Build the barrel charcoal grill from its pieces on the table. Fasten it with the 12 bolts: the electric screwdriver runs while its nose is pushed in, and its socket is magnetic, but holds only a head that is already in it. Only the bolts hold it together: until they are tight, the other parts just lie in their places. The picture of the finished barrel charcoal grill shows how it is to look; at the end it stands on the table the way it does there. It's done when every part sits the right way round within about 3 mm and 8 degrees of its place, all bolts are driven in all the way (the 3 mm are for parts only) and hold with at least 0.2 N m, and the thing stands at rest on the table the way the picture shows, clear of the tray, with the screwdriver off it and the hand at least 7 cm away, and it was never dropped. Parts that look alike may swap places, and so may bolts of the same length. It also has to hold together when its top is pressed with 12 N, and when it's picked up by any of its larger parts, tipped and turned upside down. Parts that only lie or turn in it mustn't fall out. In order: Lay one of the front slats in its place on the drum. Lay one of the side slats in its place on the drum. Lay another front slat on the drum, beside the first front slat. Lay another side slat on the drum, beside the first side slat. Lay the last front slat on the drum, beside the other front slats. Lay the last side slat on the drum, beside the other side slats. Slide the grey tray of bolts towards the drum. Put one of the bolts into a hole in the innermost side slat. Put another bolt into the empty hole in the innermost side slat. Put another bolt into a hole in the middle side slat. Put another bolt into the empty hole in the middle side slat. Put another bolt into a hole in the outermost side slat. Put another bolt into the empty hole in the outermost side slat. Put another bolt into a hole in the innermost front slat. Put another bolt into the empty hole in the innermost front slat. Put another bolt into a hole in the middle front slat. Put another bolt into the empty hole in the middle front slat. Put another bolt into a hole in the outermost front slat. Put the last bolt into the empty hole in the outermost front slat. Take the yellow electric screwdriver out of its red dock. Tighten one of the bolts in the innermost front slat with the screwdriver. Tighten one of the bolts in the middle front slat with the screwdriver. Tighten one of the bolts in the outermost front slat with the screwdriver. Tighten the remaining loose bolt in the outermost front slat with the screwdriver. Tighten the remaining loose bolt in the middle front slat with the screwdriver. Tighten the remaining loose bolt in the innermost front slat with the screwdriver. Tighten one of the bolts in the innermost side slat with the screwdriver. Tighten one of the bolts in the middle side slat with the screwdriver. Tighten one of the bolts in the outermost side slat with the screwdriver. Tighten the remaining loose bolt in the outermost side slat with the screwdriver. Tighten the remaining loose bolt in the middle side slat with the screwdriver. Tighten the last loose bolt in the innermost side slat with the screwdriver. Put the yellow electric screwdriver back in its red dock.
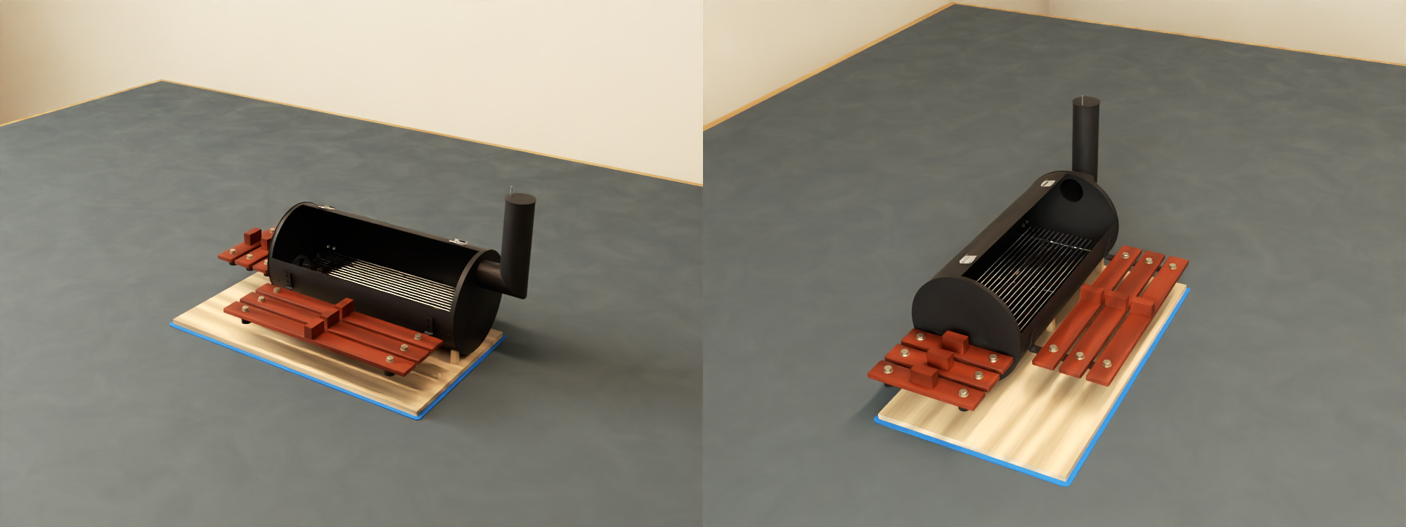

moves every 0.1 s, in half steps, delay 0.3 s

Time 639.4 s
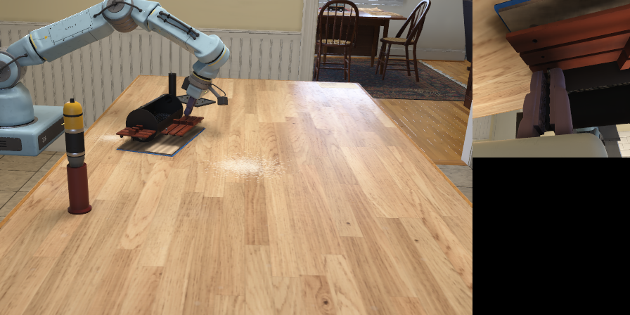C520 R465612649464593510471500404006e414542680

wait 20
R500502500
R500508500498500500500
R500510500
R500506500
hold
hold
hold
hold
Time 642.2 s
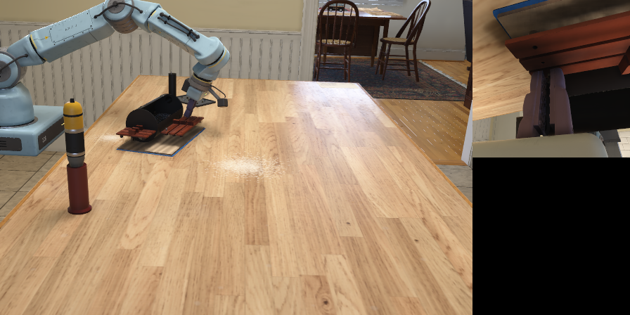C520 R465613649464593510471499404006e414542680

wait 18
R500500500500500498504
hold
hold
hold
hold
hold
